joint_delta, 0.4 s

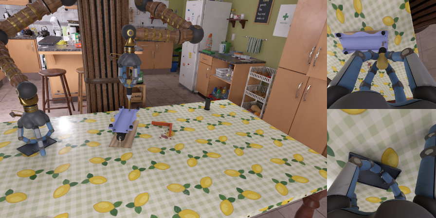R joints 79 61 -120 93 56 -65 -74, 531 -455 763, 1 0 -100, -25 97 0, 13, tips 0 -16 163, 144 0 160, 0 16 163, -146 0 157. L joints 38 69 -105 129 61 -92 111, 460 45 1020, 5 -1 -100, -95 -30 -4, 24, tips 0 26 177, 22 -2 178, 0 -17 177, -20 -1 178. Torso joints 498. Base. Camera 1577 -232 1394, -83 37 -42, 38 92 6

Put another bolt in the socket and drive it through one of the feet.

R500499499498500501500503t500499501i503500497m500502501r500500500 L500499499500499501500485t497466477i463510473m501529480r538507473 B500500500
